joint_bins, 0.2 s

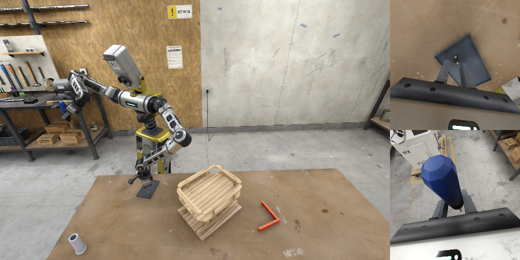R joints 140 46 -123 129 -102 108 -54, 403 -305 438, 43 -67 -60, -84 -54 0, 32. L joints 60 61 -98 105 65 -61 22, 358 287 31, 0 0 -100, -49 -87 0, 26. Torso joints 473. Base. Camera 880 1003 944, -72 -47 -51, -52 85 -4

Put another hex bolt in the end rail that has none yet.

128 128 128 128 128 128 128 51 127 127 128 127 128 129 130 67 128 128 128 128
